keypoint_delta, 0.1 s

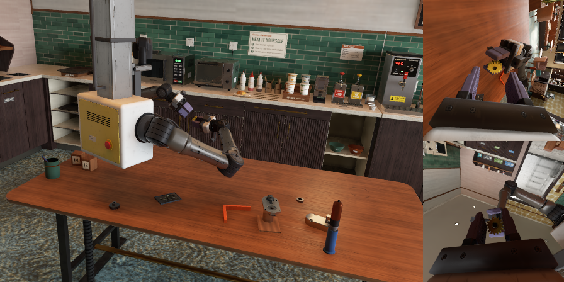R -52 565 1948, -86 0 52, -47 41 -78, 32. L -106 516 1961, 77 62 -14, 43 -67 -60, 52. Base. Camera 867, 2 33 94, 100 -6 0

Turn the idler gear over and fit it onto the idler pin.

R494500506483510471514483522 L500500500
